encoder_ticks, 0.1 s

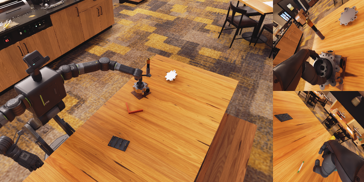R joints 93 86 -70 109 94 -72 4, 429 -402 303, 0 0 -100, 94 34 0, 11, tips 17 29 106, 17 65 108, 6 44 74, -10 40 66, -21 39 60. L joints 83 63 -85 53 54 -97 107, 440 677 135, -3 -2 -100, 47 -88 0, 65, tips 15 -5 125, 24 -85 125, 6 -85 125, -10 -43 56, -21 -42 51. Torso joints 275. Base. Camera 1228 -563 1383, -41 61 -67, 84 54 -2
3103,3030,1251,3289,3114,1231,2095,11,17,29,106,17,65,108,6,44,74,-10,40,66,-21,39,60,2987,2767,1084,2650,2664,945,3264,65,15,-5,125,24,-85,125,6,-85,125,-10,-43,56,-21,-42,51,275,0,0,2048

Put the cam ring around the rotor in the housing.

3102,3030,1251,3289,3115,1232,2094,11,17,29,106,17,65,108,6,44,74,-10,40,66,-21,39,59,2991,2751,1079,2625,2659,934,3245,51,15,-23,124,23,-76,125,6,-76,124,-10,-43,56,-21,-41,51,275,0,0,2048
